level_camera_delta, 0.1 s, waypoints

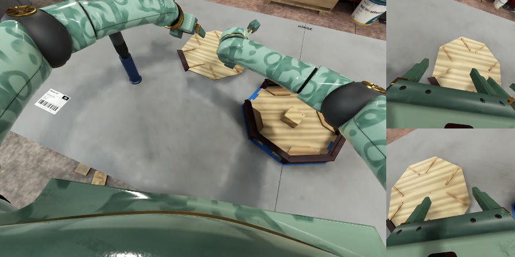R 163 443 512, 27 72 64, 88 8 -46, 100. L -12 398 605, 37 72 59, 88 -8 -46, 100. Base. Camera 491, 0 90 43, 100 0 0

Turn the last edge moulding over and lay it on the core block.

R500500500500500501500 L500536499500500500500 B500499501
